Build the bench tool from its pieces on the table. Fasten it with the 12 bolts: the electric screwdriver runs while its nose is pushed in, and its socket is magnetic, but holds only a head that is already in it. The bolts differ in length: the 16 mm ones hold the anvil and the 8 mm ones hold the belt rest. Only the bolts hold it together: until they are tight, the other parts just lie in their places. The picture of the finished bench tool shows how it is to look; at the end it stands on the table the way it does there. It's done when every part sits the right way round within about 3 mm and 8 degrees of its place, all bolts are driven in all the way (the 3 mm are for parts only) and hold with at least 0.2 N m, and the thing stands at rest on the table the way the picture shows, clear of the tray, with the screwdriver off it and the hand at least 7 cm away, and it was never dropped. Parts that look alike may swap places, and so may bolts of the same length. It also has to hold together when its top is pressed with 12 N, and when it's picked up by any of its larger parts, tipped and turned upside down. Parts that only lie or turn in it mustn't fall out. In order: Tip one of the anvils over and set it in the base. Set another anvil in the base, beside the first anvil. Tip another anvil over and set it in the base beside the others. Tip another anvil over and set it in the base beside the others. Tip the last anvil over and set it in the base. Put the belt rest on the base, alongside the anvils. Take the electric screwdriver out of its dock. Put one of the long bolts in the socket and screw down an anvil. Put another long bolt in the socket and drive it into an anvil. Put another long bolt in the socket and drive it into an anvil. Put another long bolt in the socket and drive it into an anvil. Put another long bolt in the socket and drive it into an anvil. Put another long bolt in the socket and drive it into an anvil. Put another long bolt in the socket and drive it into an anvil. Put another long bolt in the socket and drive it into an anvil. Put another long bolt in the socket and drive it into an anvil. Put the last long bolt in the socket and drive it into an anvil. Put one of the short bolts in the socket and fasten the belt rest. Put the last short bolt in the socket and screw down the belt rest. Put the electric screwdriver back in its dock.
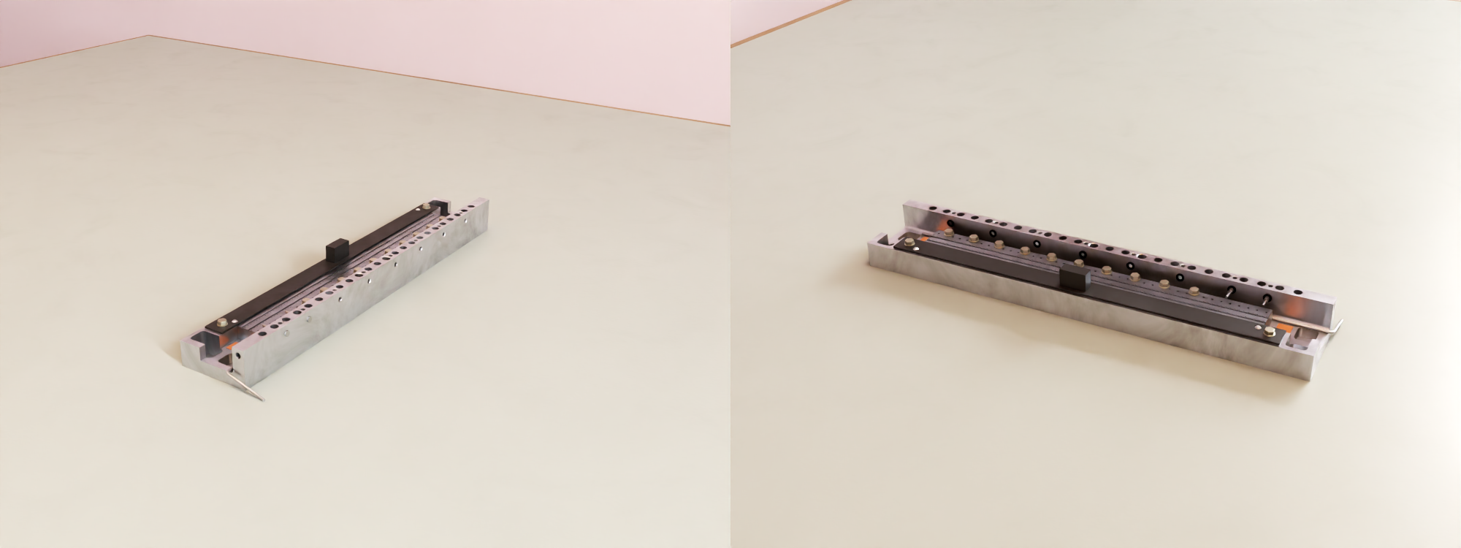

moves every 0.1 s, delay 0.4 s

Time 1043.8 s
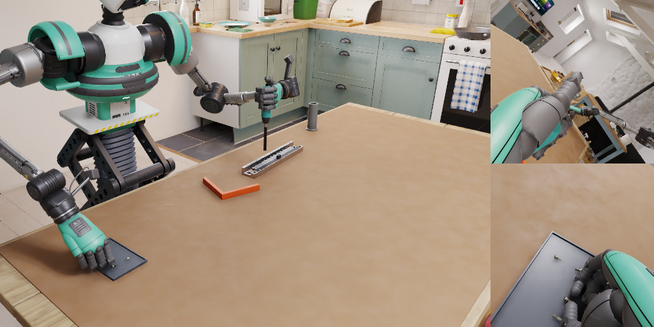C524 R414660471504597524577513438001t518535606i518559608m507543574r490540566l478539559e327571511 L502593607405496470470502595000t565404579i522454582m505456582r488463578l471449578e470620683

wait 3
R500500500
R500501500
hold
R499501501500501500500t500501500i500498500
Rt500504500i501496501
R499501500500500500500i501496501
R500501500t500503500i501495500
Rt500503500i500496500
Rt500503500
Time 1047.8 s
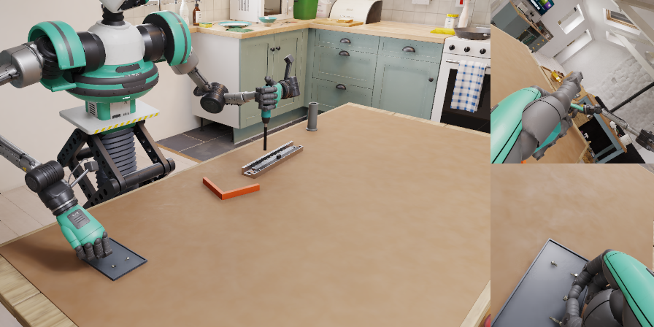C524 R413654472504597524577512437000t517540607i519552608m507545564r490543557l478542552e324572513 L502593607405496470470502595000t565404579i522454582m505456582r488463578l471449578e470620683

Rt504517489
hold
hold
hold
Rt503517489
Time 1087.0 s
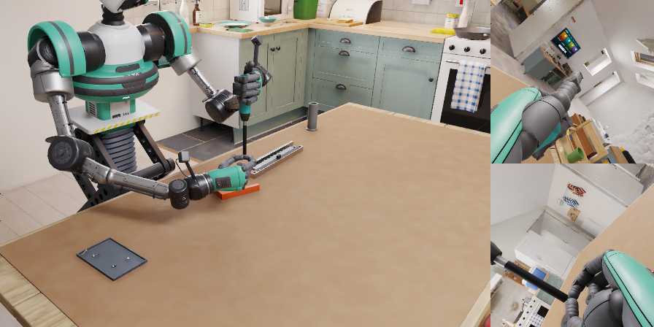C524 R499621542541483590590495458000t517540607i519552609m507545563r490543556l478542551e380619537 L487567532421496438438502579000t565404579i522454581m505456582r488463578l471449578e479617646

Ri499507500m500499505r500498503l501498502
Rt500499499i499504499m500499506r500499503l500499502 L500499500500500500500
Rm499500506r500498506l500498505
Ri500499500m499500506r500499504l500499504
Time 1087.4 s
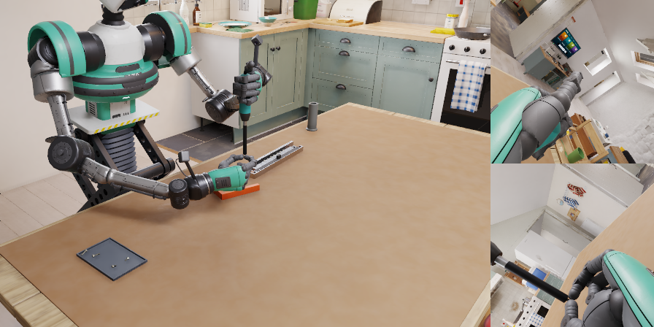C524 R500621542541483590590495458000t517536607i518556608m507545563r490543556l478542551e380619537 L487567532421496438438502579000t565404579i522454581m505456582r488463578l471449578e479617646

Rm500500502
Rm500500502r500500502l500500502
R498501498m500500502r500500502
R496503494r500500502l501500502
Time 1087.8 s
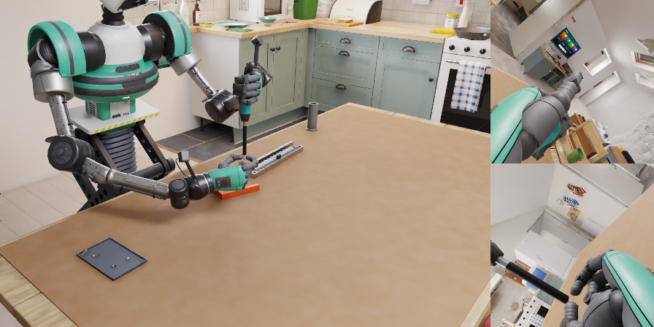C524 R500621542541483590590495458001t517535606i518559608m506544570r490541562l478539556e380619537 L487567532421495438438502579000t565404579i522454581m505456582r488463578l471449578e478617646

R494506490m500500502r500500502
R492507487 L499499501
R489506486498500502500r500499501l500500501 L501501507
R486504487495501504500 L505505517
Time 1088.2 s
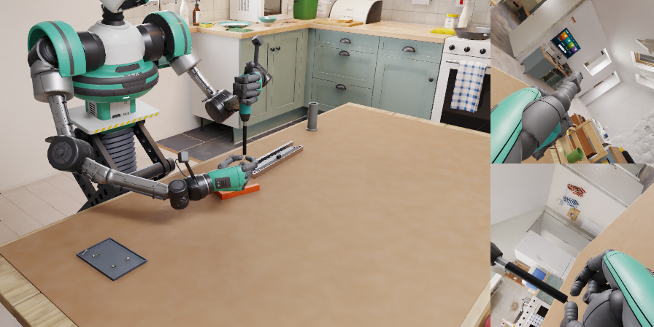C524 R498622540541483589590496458001t517535606i518559608m506544573r490541565l479539559e380619537 L487567532421495438438502579000t565404579i522454581m505456582r488463578l471449578e478617646

R480504485491501506500 L507510529
R475505482488501509500e469489477 L508513539
R470506479487501510500 L509516544
R467507477486501511500 L510517546
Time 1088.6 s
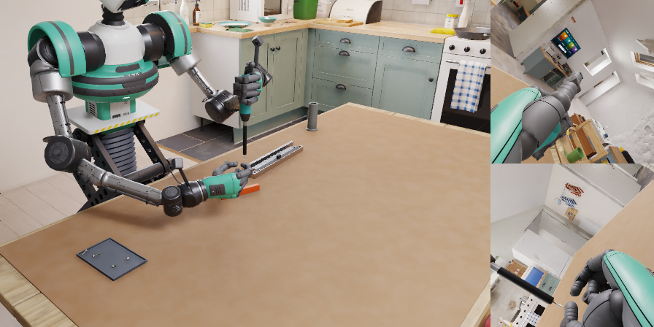C524 R493625534543489590590497457001t517535606i518559608m506543574r490540566l479539560e376619535 L488569537421496438438502579000t565404579i522454581m505456582r488463578l471449578e478618649

R466507477486501511500 L511516546
R467506477486501510500 L512515546501501499500
R468506478486501511500e470475482 L511516546
R468506479486501511500 L510516546
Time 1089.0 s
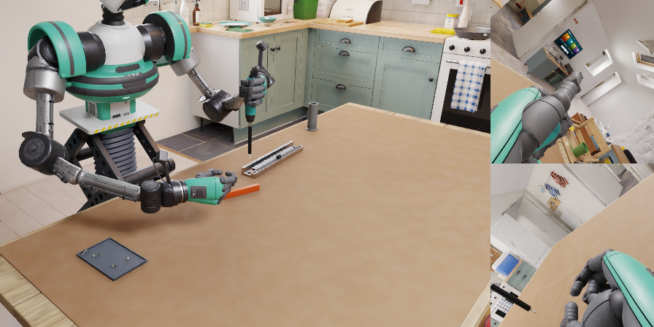C524 R480629524544514589589502455001t517535606i518559608m506543574r490540566l479539560e362613525 L492576556422496438438502578000t565404579i522454581m505456581r488463578l471449578e474622664

R468505479486501511500 L510517546
R468505479486501511500 L510517546
R468506478486501511500 L510517545501501500500
R467508479487501510500 L510518544
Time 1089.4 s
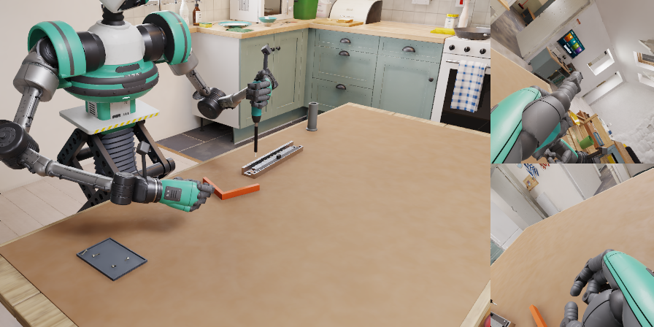C524 R466633515542539582588507452001t517535606i518559608m506543574r490540566l479539560e348603517 L497583576422496438438502578000t565404579i522454581m505456581r488463578l471449578e467623678

R468507480486501510500 L508519532
R470506480486501511500e482474495 L504519515
R470506480486501511500 L501514504
R468507479486501511500
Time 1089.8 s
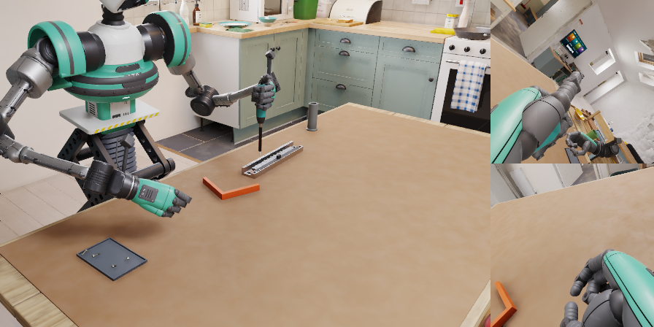C524 R452637505536561571585510448001t517535606i518559608m506543574r490540566l479539560e338593514 L502591595422497437437501578000t565404579i522454581m505456581r488463578l471449578e458623687

R467506480486501511500
R467505482486501511500
R468507482486501511500
R468508481486502511500
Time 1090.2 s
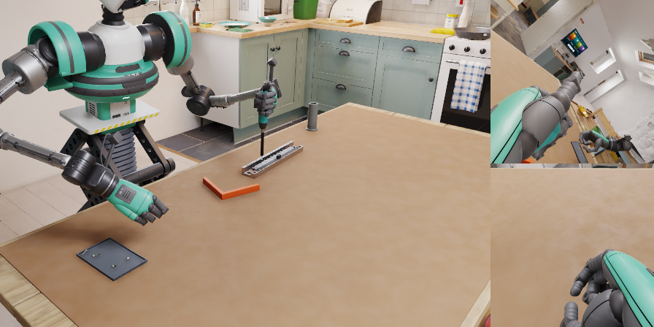C524 R438641495526580555582512444001t517535606i518559608m506543574r490540566l479539560e330582513 L502596597422496438438501578000t565404579i522454581m505456581r488463578l471449578e456624688

R468508481487502511500 L500500500
R468507481487501511500
R469510481487501511500
R470514481488501510500
